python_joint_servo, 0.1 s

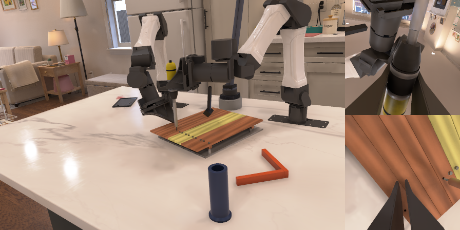R joints 27 17 106 42 69 63, 346 -44 56, 4 43 -90, 54 75 39, 8. L joints 23 5 130 -46 32 0, 397 4 195, 17 -99 1, 99 17 1, 31. Camera 1110 585 411, -73 -60 -32, -61 79 -10
right.servo_j([0.470, 0.301, 1.854, 0.732, 1.198, 1.095])
right.gripper.move(0.008)
left.servo_j([0.395, 0.089, 2.267, -0.797, 0.564, -0.002])
left.gripper.move(0.031)

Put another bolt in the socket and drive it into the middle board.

right.gripper.move(0.009)
left.servo_j([0.395, 0.097, 2.270, -0.805, 0.562, -0.002])
left.gripper.move(0.026)
